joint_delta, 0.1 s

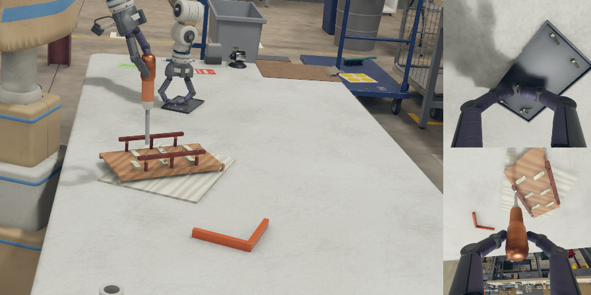R joints 115 39 -103 112 -73 -4 66, 471 -238 286, 43 9 -90, -14 99 3, 29, tips 0 -24 145, 0 22 146. L joints 80 46 -115 89 -57 -4 -11, 358 359 6, -4 -3 -100, 81 59 -5, 9, tips 0 13 130, 0 -12 130. Torso joints 524. Base. Camera 1027 -1787 739, -21 91 -36, 96 26 9

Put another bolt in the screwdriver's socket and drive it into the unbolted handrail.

R501500500500499501501485t500524490i500466484 L490495500490509498500500t500499499i500500500 B500500500
